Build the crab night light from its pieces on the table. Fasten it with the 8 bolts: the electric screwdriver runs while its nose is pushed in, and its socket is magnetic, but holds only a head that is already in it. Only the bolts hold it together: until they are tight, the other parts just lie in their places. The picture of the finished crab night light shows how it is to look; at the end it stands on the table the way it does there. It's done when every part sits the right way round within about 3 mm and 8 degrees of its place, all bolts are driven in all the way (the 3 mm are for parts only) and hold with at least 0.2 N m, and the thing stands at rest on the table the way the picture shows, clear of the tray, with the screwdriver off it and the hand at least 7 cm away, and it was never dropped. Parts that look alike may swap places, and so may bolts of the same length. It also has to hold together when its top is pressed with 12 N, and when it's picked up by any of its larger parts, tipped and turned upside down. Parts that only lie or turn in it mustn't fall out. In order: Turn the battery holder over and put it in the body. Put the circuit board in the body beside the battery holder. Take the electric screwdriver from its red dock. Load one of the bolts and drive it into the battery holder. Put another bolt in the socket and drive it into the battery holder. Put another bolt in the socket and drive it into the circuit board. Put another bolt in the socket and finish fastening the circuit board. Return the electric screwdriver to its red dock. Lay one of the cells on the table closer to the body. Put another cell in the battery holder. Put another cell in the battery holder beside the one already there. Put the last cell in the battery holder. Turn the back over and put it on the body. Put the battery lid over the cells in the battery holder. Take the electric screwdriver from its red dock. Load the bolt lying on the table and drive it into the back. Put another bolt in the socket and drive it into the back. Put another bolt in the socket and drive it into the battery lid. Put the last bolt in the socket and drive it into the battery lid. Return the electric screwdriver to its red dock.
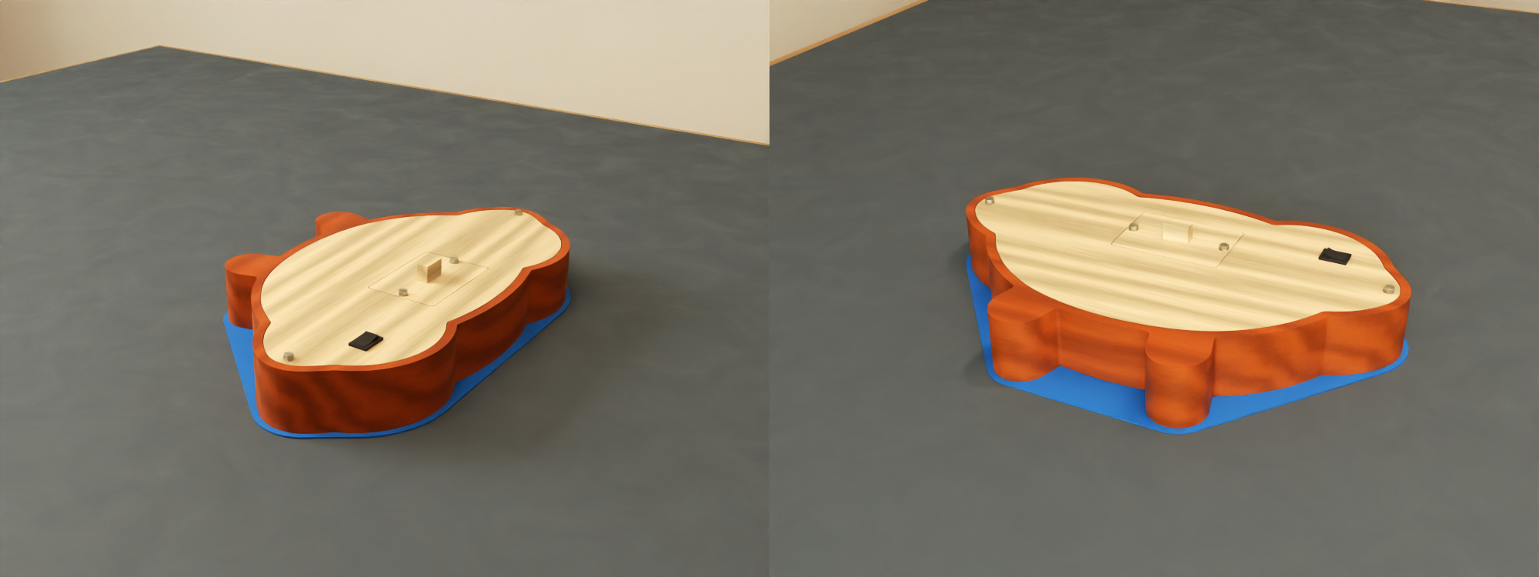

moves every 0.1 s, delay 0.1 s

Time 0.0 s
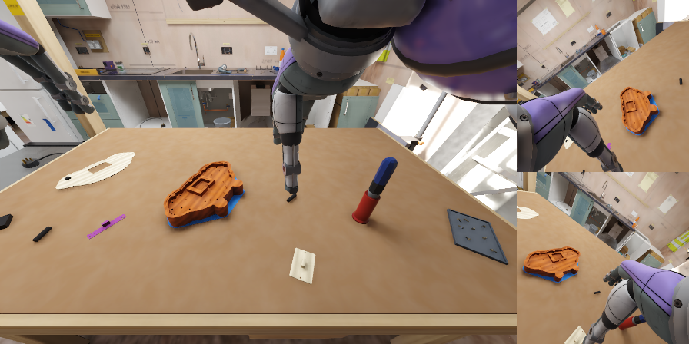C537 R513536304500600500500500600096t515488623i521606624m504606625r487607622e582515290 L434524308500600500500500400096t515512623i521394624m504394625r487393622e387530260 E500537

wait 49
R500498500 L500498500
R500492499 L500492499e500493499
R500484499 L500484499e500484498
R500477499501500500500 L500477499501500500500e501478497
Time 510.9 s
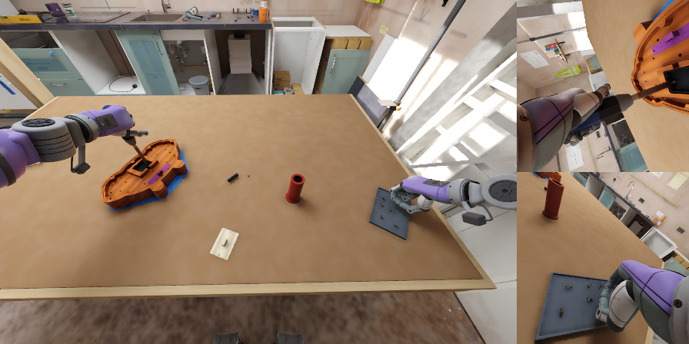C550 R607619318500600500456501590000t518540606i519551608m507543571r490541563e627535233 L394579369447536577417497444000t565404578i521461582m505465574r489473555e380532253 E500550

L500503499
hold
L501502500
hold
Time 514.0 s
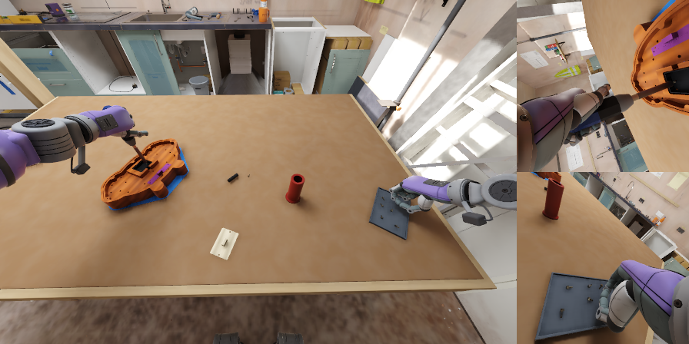C550 R607619318500600500456500590000t518540606i519551608m507543571r490541563e627535233 L394580369447536577417497444000t565404578i521462582m504465574r489473555e380533253 E500550

L500502500
L501502500
L501501500
hold
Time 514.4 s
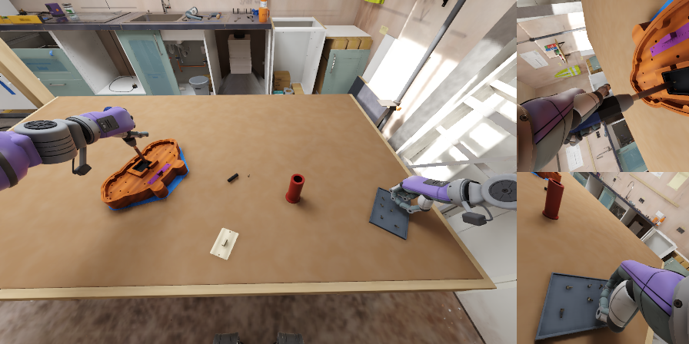C550 R607619318500600500456500590000t518540606i519551608m507543571r490541563e627535233 L394580369447536577417497444000t565404578i521462582m504465574r489473555e380533253 E500550

hold
L500501500
hold
hold
hold
hold
hold
L500501500
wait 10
L500500500
L500498500
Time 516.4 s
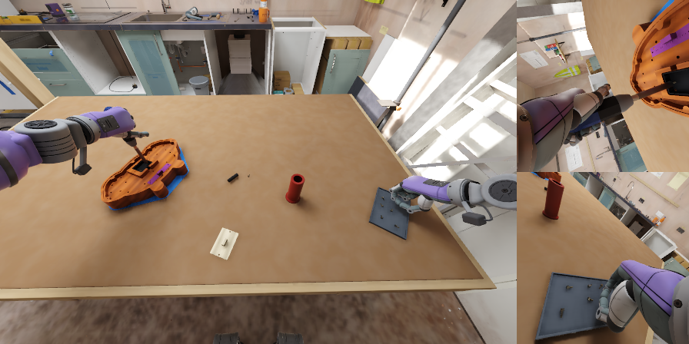C550 R607619318500600500456500590000t518540606i519551608m507543571r490541563e627535233 L394581369447537577417497444000t565404578i521462582m504465574r489473555e380533253 E500550

L500497500
L500496501
hold
L501499500
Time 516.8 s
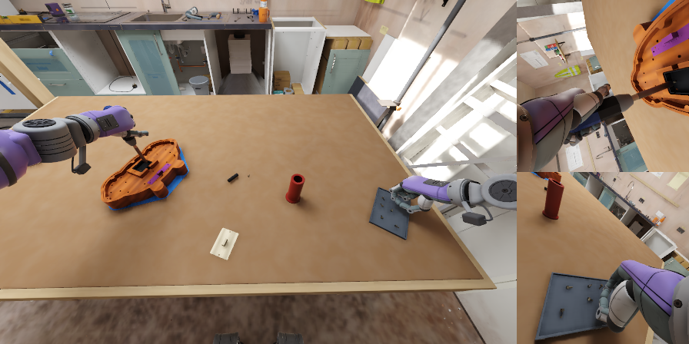C550 R607619318500600500456500590000t518540606i519551608m507543571r490541563e627535233 L394580369447536577417497444000t565404578i521462582m504465574r489473555e380533253 E500550

L500501500
L500502500
L500502500
L501502499
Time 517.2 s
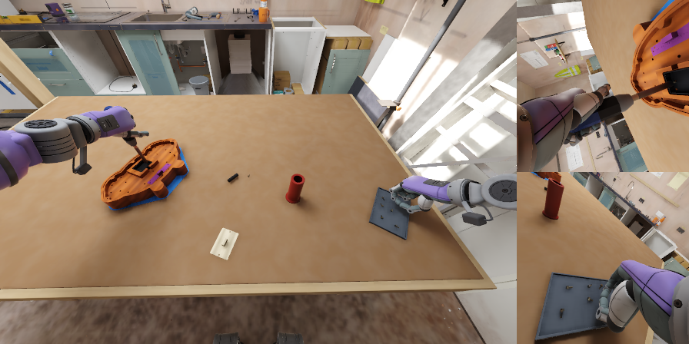C550 R607619318500600500456500590000t518540606i519551608m507543571r490541563e627535233 L394580369447536577417497444000t565404578i521462582m504465574r489473555e380533253 E500550

L500502499
hold
L500502500
hold
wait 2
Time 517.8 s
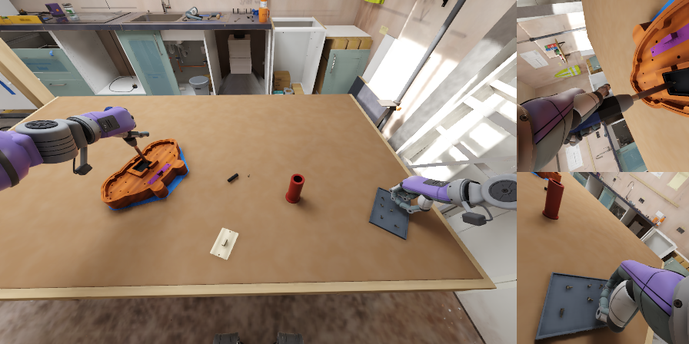C550 R607619318500600500456500590000t518540606i519551608m507543571r490541563e627535233 L394581369447536577417497444000t565404578i521462582m504465574r489473555e380533253 E500550

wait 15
L500499500
L500497499
L500496499
L501497499
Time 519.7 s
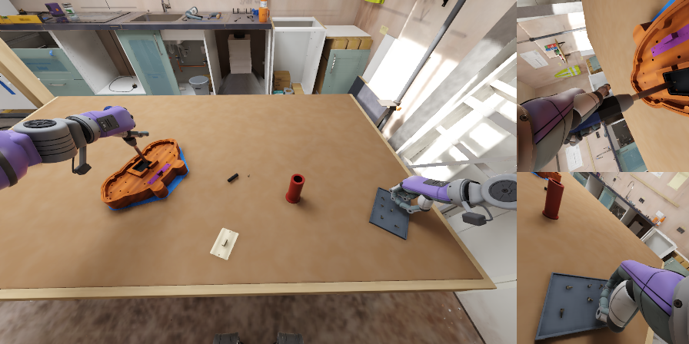C550 R607619318500600500456501590000t518540606i519551608m507543571r490541563e627535233 L394580369447536577417497444000t565404578i521462582m504465574r489473555e380533253 E500550

hold
L500500500
L500502500
L500503500
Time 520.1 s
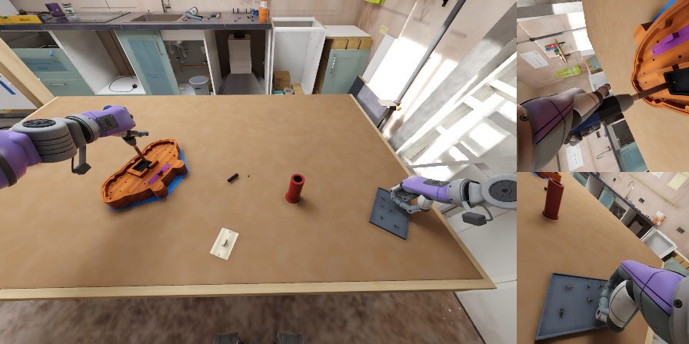C550 R607619318500600500456500590000t518540606i519551608m507543571r490541563e627535233 L394580369447536577417497444000t565404578i521462582m504465574r489473555e380533253 E500550

hold
L501502500
hold
hold
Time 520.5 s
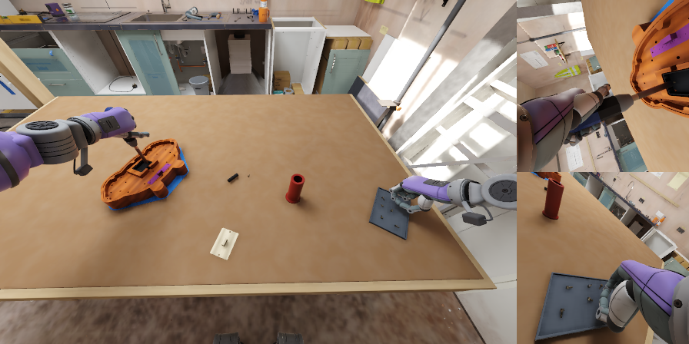C550 R607619318500600500456500590000t518540606i519551608m507543571r490541563e627535233 L395581369447536577417497444000t565404578i521462582m504465574r489473555e380533253 E500550

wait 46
R500500500500499500500
R500499501500496500500
R499499502500492500500
R498498503500488500500
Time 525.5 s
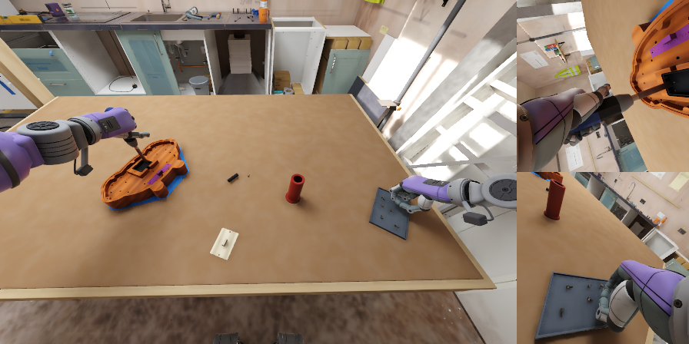C550 R607619318500600499454501589000t518540606i519551608m507543571r490541563e627535234 L395581369447536577417497444000t565404578i521462582m504465574r489473555e380533253 E500550

R498497504500485500500
R497497504500483500500
R497497505500482500500
R497496505500482500500
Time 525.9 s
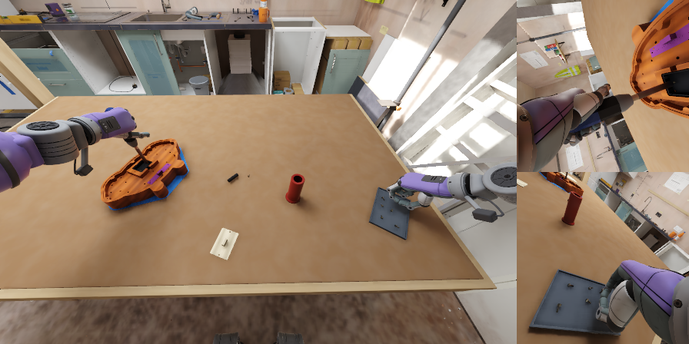C550 R606618320500600500436500577000t518540606i519551608m507543571r490541563e626537237 L395581369447536577417497444000t565404578i521462582m504465574r489473555e380533253 E500550

R497496505500482501500e496505516
R497497505500483500500
R497497505500483500500
R497497505499482500500
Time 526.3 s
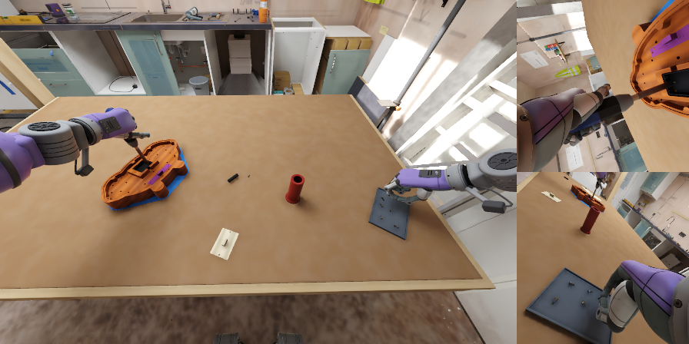C550 R608615322500600500418500557000t518540606i519551608m507543571r490541563e628538243 L398579368447536577417497444000t565404578i521462582m504465574r489473555e383532252 E500550

R498496505500482500500
R498497505500482500500
R497497505500482500500
R497497505500483499500
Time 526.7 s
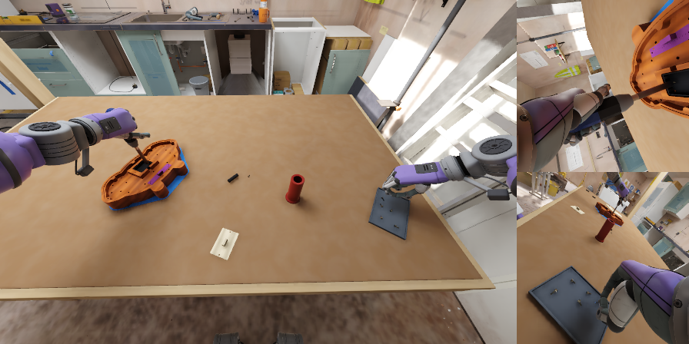C550 R607614324500600500405500532000t518540606i519551608m507543571r490541563e625542250 L398579368447536577417497444000t565404578i521462582m504465574r489473555e383532252 E500550

R497497504499483499500
R497497504499483500500
R497496505500482500500e490501521
R497497505500482500500
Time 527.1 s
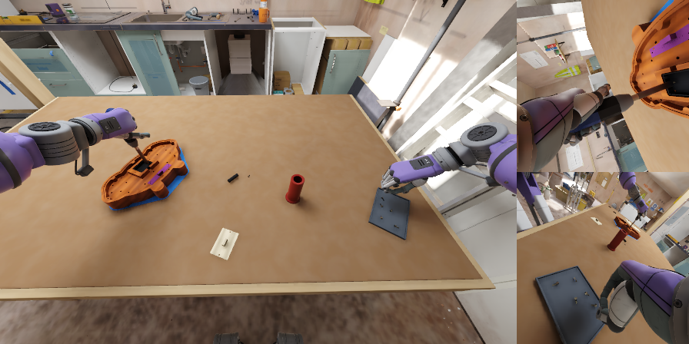C550 R606612325500600500401500510000t518540606i519551608m507543571r490541563e621544258 L398579368447536577417497444000t565404578i521462582m504465574r489473555e383532252 E500550

R497498505500483500500
R497499505500484499500 L500499500500500499500
R497502504500488499500
R497509503499493500500 L500500499
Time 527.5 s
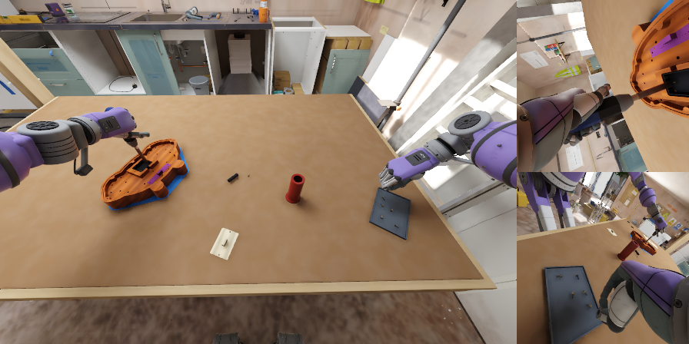C550 R601613328500600500402500481000t518540606i519551608m507543571r490541563e613546268 L395581369447536577417497444000t565404578i521462582m504465574r489473555e380534253 E500550

R498515503499497500500
R499517503
R499513502
hold
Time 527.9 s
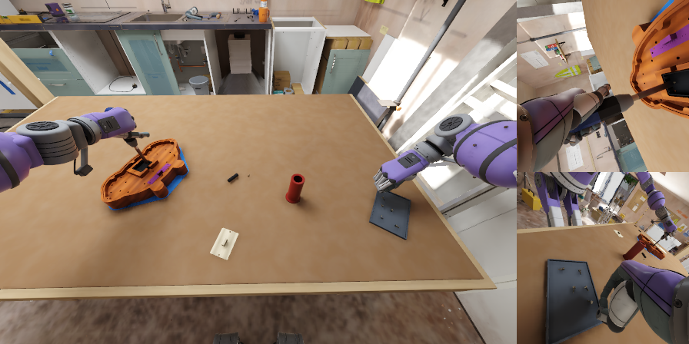C550 R600618330500600499403500474000t518540606i519551608m507543571r490541563e608549272 L395581369447536577417497444000t565404578i521462582m504465574r489473555e380534253 E500550

hold
R500500500
hold
hold
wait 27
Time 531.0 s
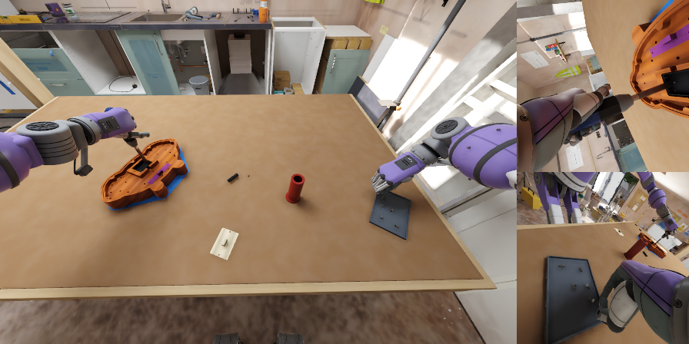C550 R600620330500600499403500475000t518540606i519551608m507543571r490541563e608550273 L395581369447536577417497444000t565404578i521462582m504465574r489473555e380534253 E500550

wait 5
R501501498500499500500
R501505493500497500500t500498500i500503500m500500501r500499501
R502508490500496500500t500496500i499507500m500500502r500499502
R502508492501497500500t500494500i499509500r500499503
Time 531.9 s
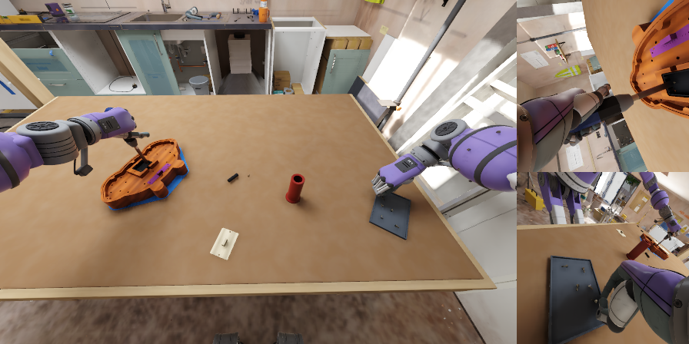C550 R600621328500600499404500472000t518539606i519552608m507543571r490541564e608550272 L395581369447536577417497444000t565404578i521462582m504465574r489473555e380534253 E500550

R501508494500498500500m500500502r500500502
R500508497
R500507499 L500500500
hold
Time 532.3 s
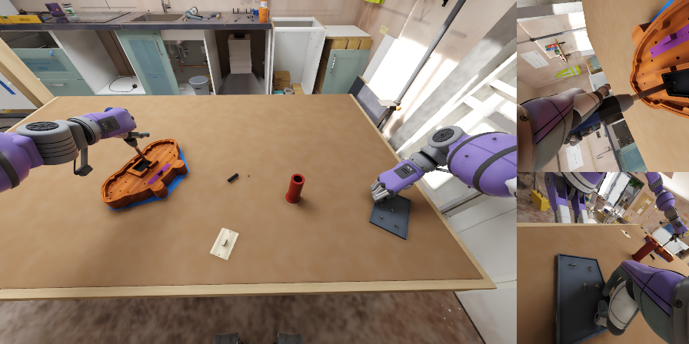C550 R600624326500600500405500469003t518534606i518560608m507543574r490540566e609552271 L395581369447536577417497444000t565404578i521462582m504465574r489473555e380534253 E500550

hold
hold
hold
Ri500500501
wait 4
Rt500503500i500497500
Rt500505500i500495500
hold
R501501500i501495500
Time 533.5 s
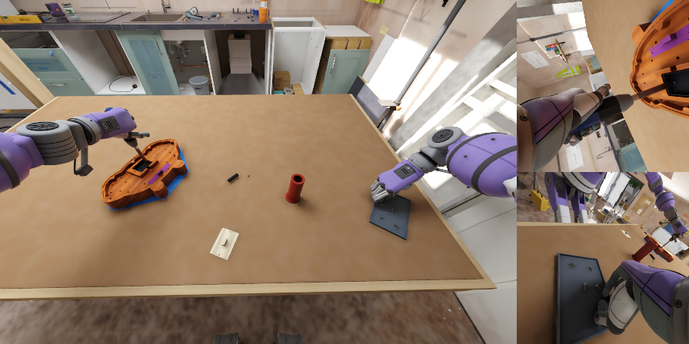C550 R600624326500600500405500469000t518536606i518559608m507543574r490540566e608552271 L395581369447536577417497444000t565404578i521462582m504465574r489473555e380534253 E500550

Ri501495500
Rt500501500i501495499
Rt500498499i500499499
Rt500502498i500497498m500500498r500500497
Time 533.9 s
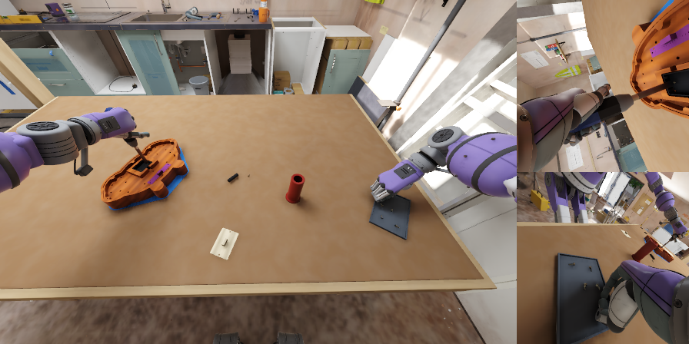C550 R600624326500600500405500469000t518538606i519553608m507543574r490540566e608552271 L395581369447536577417497444000t565404578i521462582m504465574r489473555e380534253 E500550

Rt500502499m500500497
Rm500500497r500500497
Rm500500497r500500497
Rm500500497
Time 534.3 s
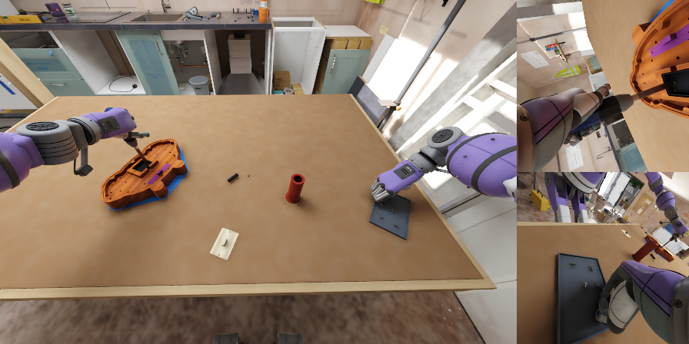C550 R600625326500600499405500469000t518538606i519552607m507543571r490540563e608552271 L395581369447536577417497444000t565404578i521462582m504465574r489473555e380534253 E500550

Rr500501498
Rm500501498r500501498
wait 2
Ri500498499
hold
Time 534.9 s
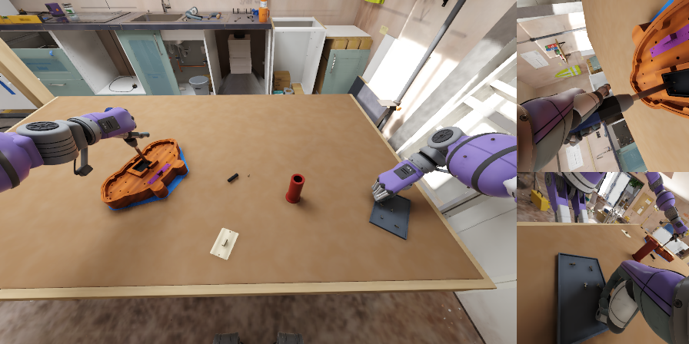C550 R600625326500600499405500469000t518539606i519552607m507544567r490541560e608552271 L395581369447536577417497444000t565404578i521462582m504465574r489473555e380534253 E500550

hold
Rt500502499
R500499500
R500498500
R501497500
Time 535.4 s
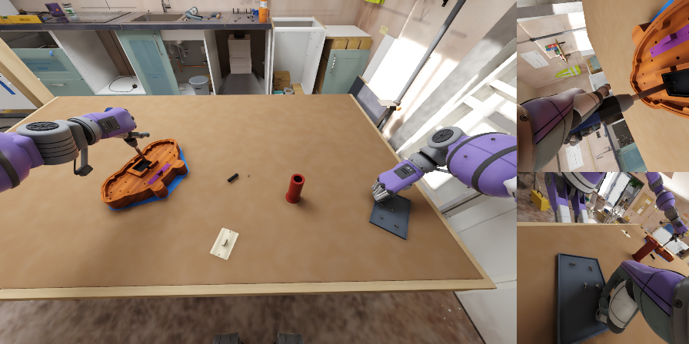C550 R600624326500600499405500469000t518538606i519552607m507544567r490541560e608552271 L395581369447536577417497444000t565404578i521462582m504465574r489473555e380534253 E500550

R501496500
R500496500
hold
R500499500
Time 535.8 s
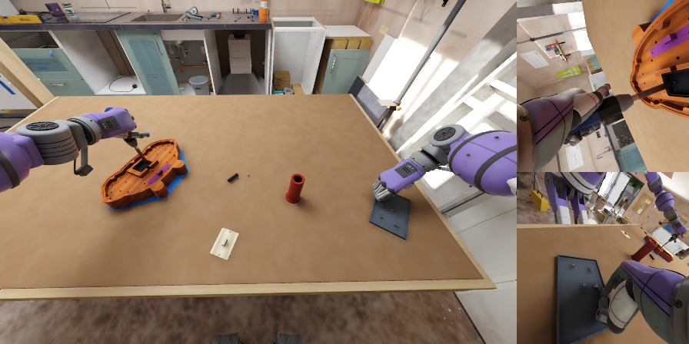C550 R600623326500600499405500469000t518538606i519552607m507544567r490541560e609551271 L395581369447536577417497444000t565404578i521462582m504465574r489473555e380534253 E500550

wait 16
R500499500t501504498i501496498
R500495499t501509495i502492495 L500501500
R499490499t502514492i503487492m500500498r500501499 L500503500
R496487501t502515491i503487491m500500497r500501498 L500503500
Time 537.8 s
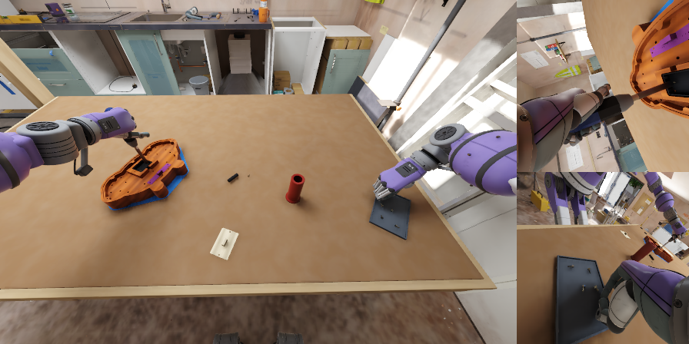C550 R600622326500600499405500469000t518539606i519552607m507544567r490541560e609551270 L395581369447536577417497444000t565404578i521462582m504465574r489473555e380534253 E500550

R491485502i503486490r500501498e505490498 L500503499
R483479502m500501498r500501498 L500504499
R477473502m500501498r500501498 L500505499
R473468502502499501500 L500506500
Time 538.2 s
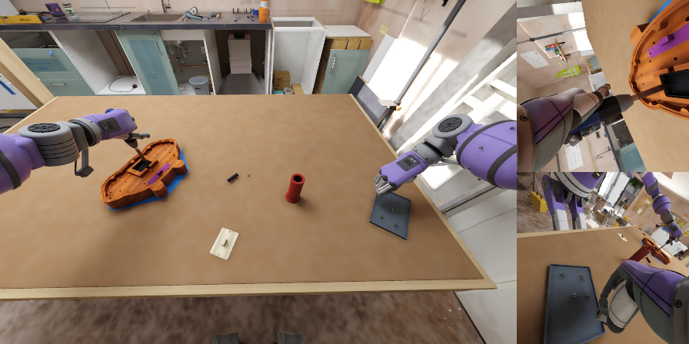C550 R597616326500600500405500469000t518539606i519551608m507544565r490542558e612547269 L394582369447536577417497444000t565404578i521462582m504465574r488473555e380534253 E500550

R471468501504498502500 L500506500
R470466500505497502500 Lr500496496
R471466499505496503500 L500505499
R469465500505496503500 Lm501499494
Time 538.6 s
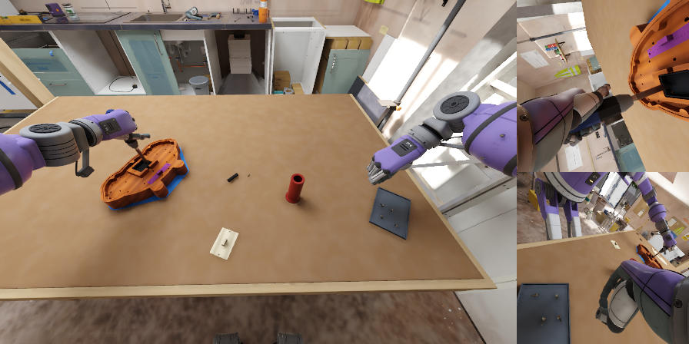C550 R585602327499600504405501467000t518539606i519551608m507545563r490543556e615542265 L394582369447537577417497444000t565404578i521462582m504465574r488473555e380534253 E500550

R467466501506496503500e502488499
R466470501506497503500
R465475499506497503500
R461483499506496503500
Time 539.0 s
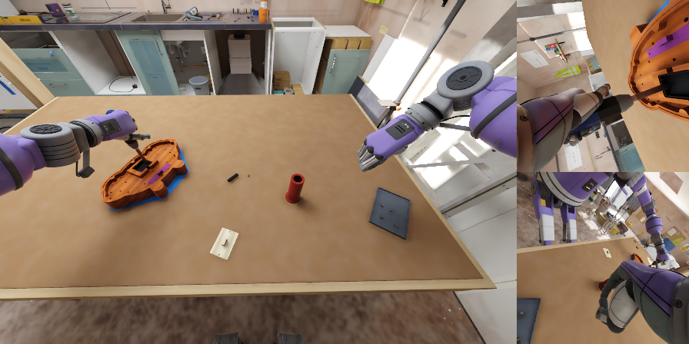C550 R572587327495599513408501462000t518539606i519551608m507545563r490543556e616538265 L394583369447537577417497444000t565404578i521462582m505466574r489473555e380535253 E500550

R459491501506496503500 L500505499
R456496500506496503500
R453498500506496503500e491502513
R453500500506496503500
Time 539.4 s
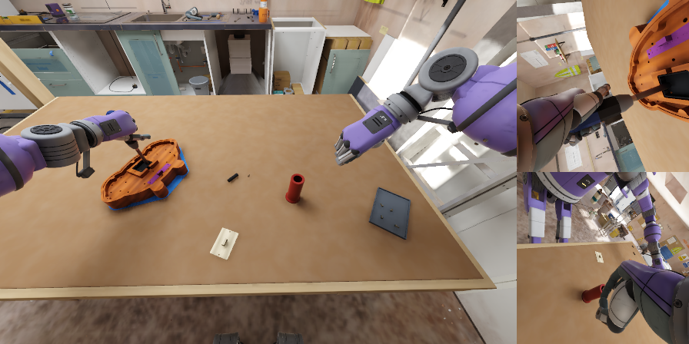C550 R552581327490597522410501456000t518539606i519551608m507545563r490543556e614539268 L394583369447537577417497444000t565404578i521462582m505466574r489473555e380535253 E500550

R455502501506496503500
R456502501506497503500 L501505499
R455501501506497503500e485503517
R455500500507496503500 L500505500
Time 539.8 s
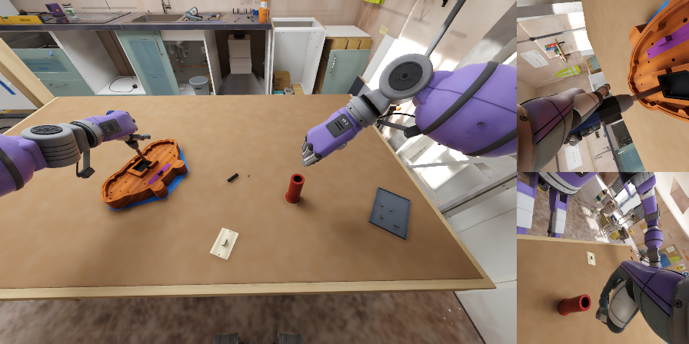C550 R531581328485594530413502452000t518539606i519551608m507545563r490543556e608541275 L394583369447537577417497444000t565404578i521462582m505466574r489473555e380535253 E500550

R454499500507495503500 Li500500493
R453500500508495504500
R454500500509495504500e479504517
R459500500508495504500 Lr500496496
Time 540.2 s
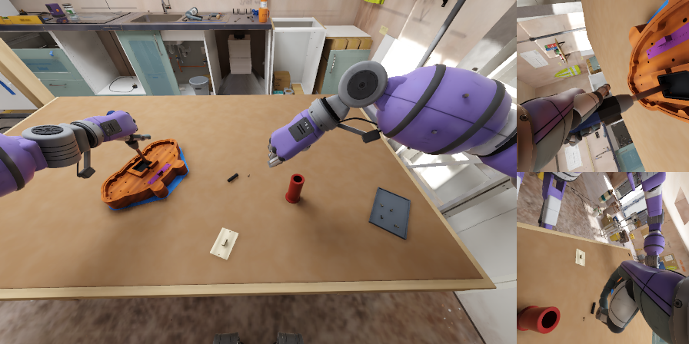C550 R514581328480591537415503447000t518539606i519551608m507545563r490543556e600543283 L394583369447537577417497444000t565404578i521463582m505466573r489473554e380535253 E500550

R464500501508496503500
R472501501506497502500
R481500501504498502500
L500505500
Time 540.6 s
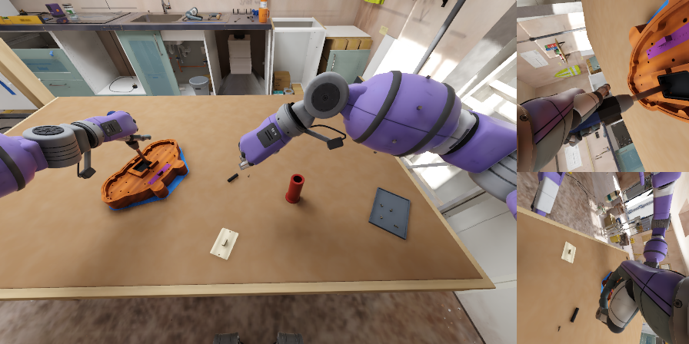C550 R499579327473584547419506441000t518539606i519551608m507545563r490543556e595542289 L398582368447537577417498444000t565404578i521463581m505466573r489473554e383533253 E500550

R498500500
hold
L500505499
hold
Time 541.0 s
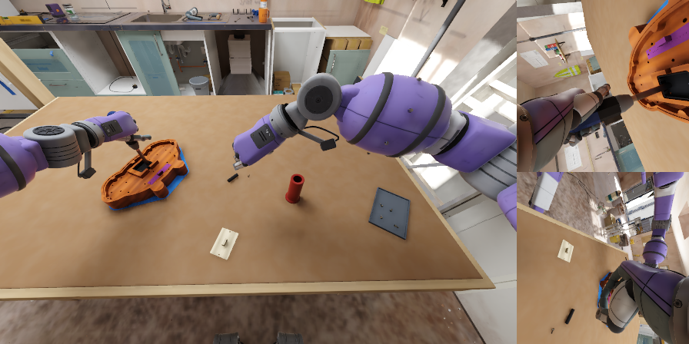C550 R496579327471583548420506441000t518539606i519551608m507545563r490543556e594543289 L398582368447537577417497444000t565404578i521463581m505466573r489473554e383533253 E500550

hold
hold
hold
hold
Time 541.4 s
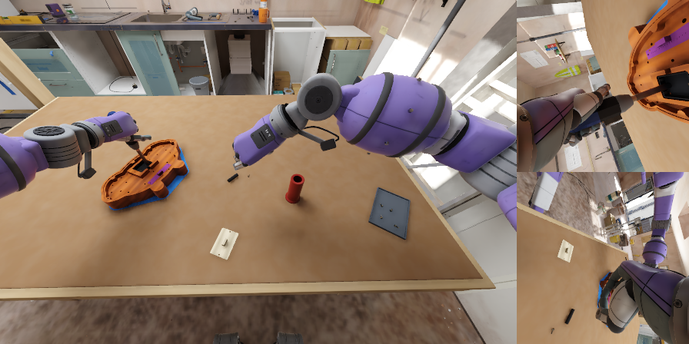C550 R496579327471583548420506441000t518539606i519551608m507545563r490543556e594543289 L398582368447537577417497444000t565404578i521463581m505466573r489473554e383533253 E500550

hold
Rt501514491 L499505499
Lm500498494r500496496
L500505500i501500493
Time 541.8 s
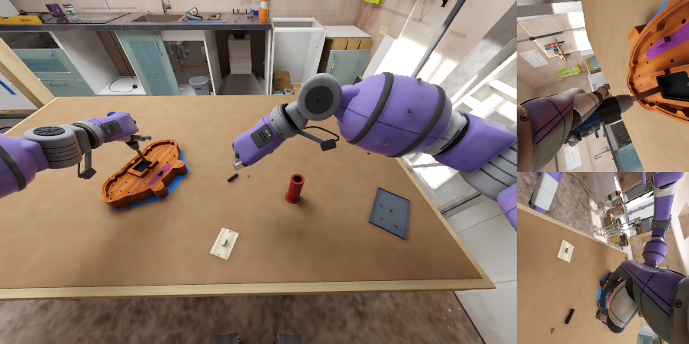C550 R497579327471583548420506441000t518539606i519551608m507545563r490543556e594543289 L397582368447537576417497444000t564403578i521464581m505467573r489473553e383533253 E500550

hold
hold
hold
hold
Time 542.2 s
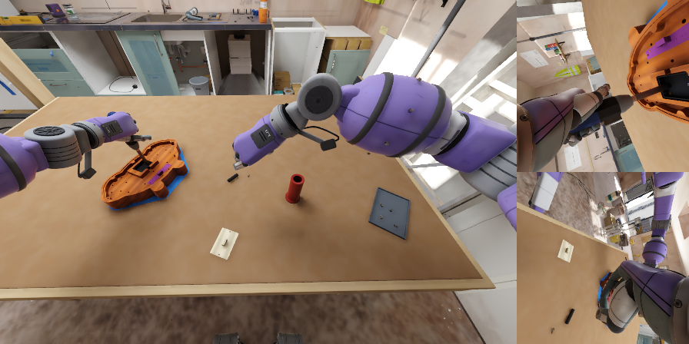C550 R496579327471583548420506441000t518539606i519551608m507545563r490543556e594543289 L398582368447537576417498444000t564403578i521464581m504467573r489473553e383533253 E500550

hold
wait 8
L500504499
L500499499
L500492500
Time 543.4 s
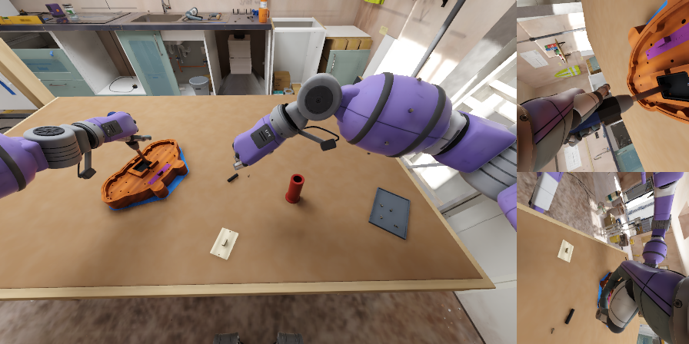C550 R496579327471583548420506441000t518539606i519551608m507545563r490543556e594543289 L398582368447537576417497444000t564403578i521464581m504467573r489473553e383533253 E500550

L504486499
L509478499
L518475499499502498500
L527475500497504496500
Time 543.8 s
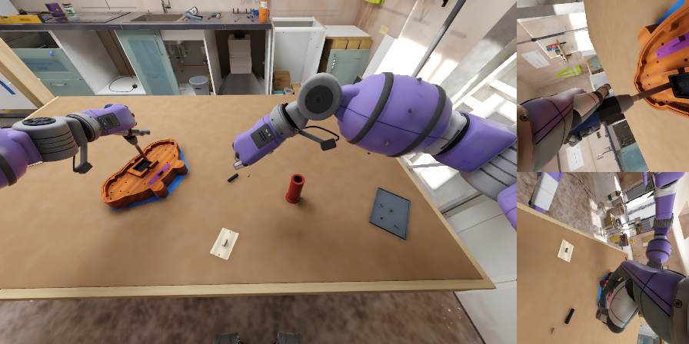C550 R497579327471583548420506441000t518539606i519551608m507545563r490543556e594543289 L401575368447537577417497444000t565404578i521464581m504467573r489473553e383530252 E500550

L536477501495506493500e504477508
Re501497501 L540481502493508490500
Ri503486489 L543481502492509488500e508474514
R501503499e501504501 L544485500491509489500
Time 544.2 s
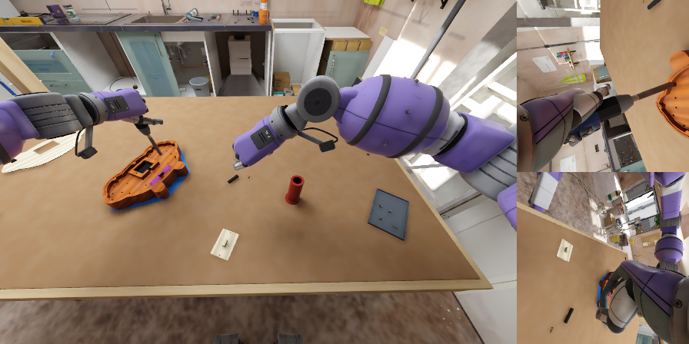C550 R497581327471583547420506441000t518539606i519551608m507545563r490543556e594543289 L416569369460548578412503453000t565404578i521464581m504467573r489473553e384524255 E500550

L545478503493509488500
L540489502492509489500e515475517
L531485504495507491500
L522494501495504494500
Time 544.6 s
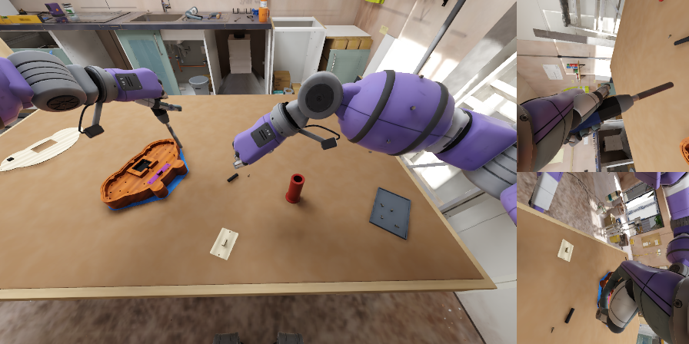C550 R493581328471583548419506441000t518539606i519551608m507545563r490543556e591544290 L432562370480561577407514465000t565404578i521464581m504467573r489473553e386513262 E500550

L517494501497503495500e511481509
L516496501497503495500e503502506
L516497500496503495500
Rt501514492 L521498499495505495500
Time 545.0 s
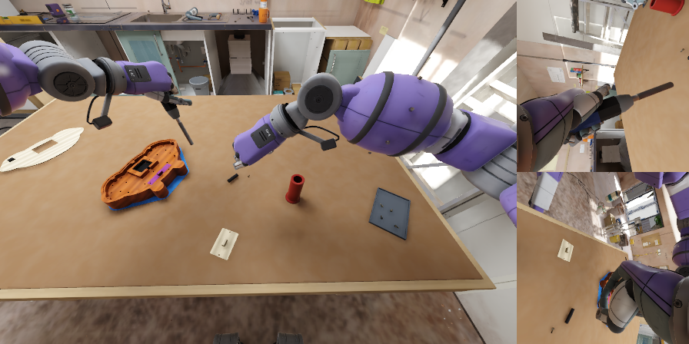C550 R497579327471583548420506441000t518539606i519551608m507545563r490543556e594542289 L443558370487566574407519468000t565404578i521464581m504467573r489473553e393505265 E500550

L533494500495507492500
L542498501493509489500
L546498503492510488500
L545498503492510488500
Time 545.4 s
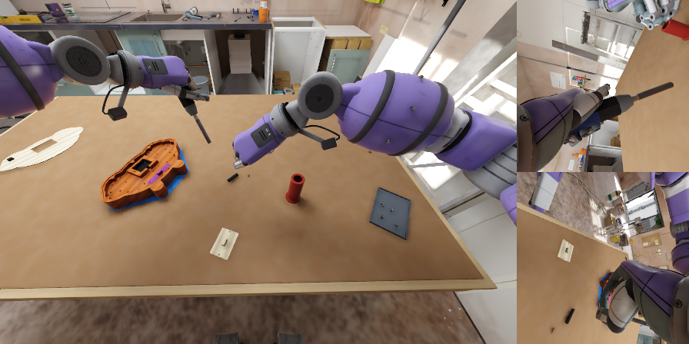C550 R493580328471583548419506441000t518539606i519551608m507545563r490543556e591544290 L455559371504572569407528477000t565404578i521464581m504467573r489473553e391516271 E500550

L545497503492509488500
L543498502493509489500e518516521
L536500500495507491500
L526503497496505493500
